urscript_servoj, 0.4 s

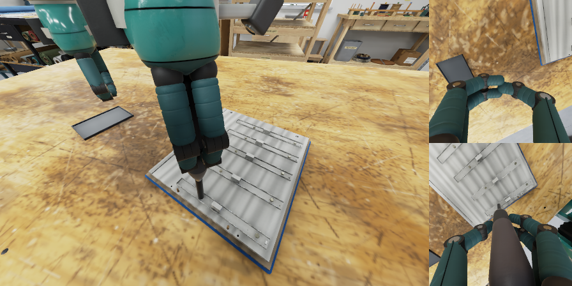R joints 109 20 -91 105 -81 72 66, 295 79 155, -5 -3 -100, -79 -61 6, 21, tips 0 -18 143, 12 21 146, -12 18 146. L joints 52 74 -46 114 -99 88 -84, 404 315 126, 0 0 -100, -68 -73 0, 0, tips 0 4 129, 12 -2 129, -12 -4 130. Torso joints 480. Base. Head 15 45. Camera 187 21 276, 68 18 -71, 26 -97 0
servoj([1.8994, 0.3523, -1.5890, 1.8271, -1.4197, 1.2522, 1.1603]) # right
rq_move(213) # right
set_thumb([0.000, -0.018, 0.143]) # right
set_index([0.012, 0.021, 0.146]) # right
set_middle([-0.012, 0.018, 0.146]) # right
servoj([0.9085, 1.2996, -0.8067, 1.9813, -1.7339, 1.5359, -1.4727]) # left
rq_move(255) # left
set_thumb([0.000, 0.004, 0.129]) # left
set_index([0.012, -0.002, 0.129]) # left
set_middle([-0.012, -0.004, 0.130]) # left
set_torso([0.480])
set_base([0.000, 0.000, 0.0000])
set_head([0.2632, 0.7862])

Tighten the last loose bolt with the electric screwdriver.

servoj([1.9209, 0.4545, -1.5638, 1.9569, -1.4011, 1.2653, 1.1920]) # right
rq_move(244) # right
set_thumb([0.000, 0.004, 0.133]) # right
set_index([0.012, -0.002, 0.136]) # right
set_middle([-0.012, 0.004, 0.140]) # right
servoj([0.9088, 1.2985, -0.8075, 1.9808, -1.7344, 1.5364, -1.4722]) # left
set_thumb([0.000, 0.003, 0.127]) # left
set_middle([-0.012, -0.002, 0.129]) # left
set_head([0.2607, 0.7854])
